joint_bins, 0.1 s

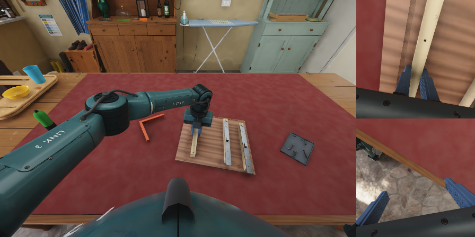R joints 36 127 -77 130 -87 45 -38, 171 -490 91, 2 -2 -100, 70 -72 3, 110. L joints 78 -9 -98 49 -95 78 48, 513 -81 29, 0 0 -100, -20 -98 0, 18. Torso joints 350. Base. Head 0 45. Camera 111 0 520, 71 0 -71, 0 -100 0

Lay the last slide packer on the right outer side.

128 128 128 128 128 128 128 255 127 127 128 126 128 127 127 0 128 128 128 128 128 128
